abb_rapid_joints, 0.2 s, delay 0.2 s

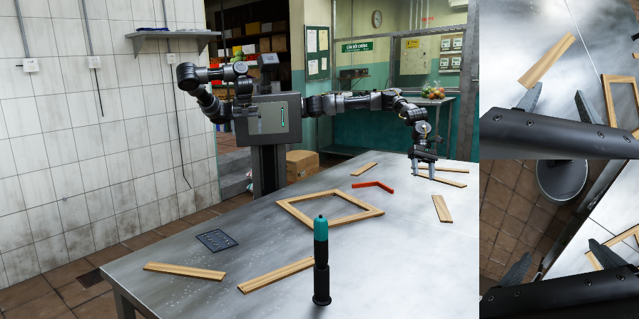R joints 124 20 -83 127 -84 37 -159, 369 -115 289, 0 0 -100, 0 100 0, 110. L joints 112 78 -128 82 -32 14 -66, 583 608 98, 64 -21 -74, 9 -94 34, 64. Torso joints 623. Base. Camera 2019 -92 588, -97 -4 -25, -2 100 -7
T_ROB_R: MoveAbsJ [124.4,20.3,-82.7,126.6,-84.5,37.1,-159.5], vmax, fine, tool0;
T_ROB_R: g_MoveTo 110.0;
T_ROB_L: MoveAbsJ [111.8,77.8,-127.6,82.3,-32.4,14.3,-65.8], vmax, fine, tool0;
T_ROB_L: g_MoveTo 64.0;
Set_torso [623.4];
Set_base [0.0,0.0,0.0];

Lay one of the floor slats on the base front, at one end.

T_ROB_L: MoveAbsJ [103.2,77.2,-130.5,71.3,-15.3,25.1,-90.8], vmax, fine, tool0;
T_ROB_L: g_MoveTo 61.0;
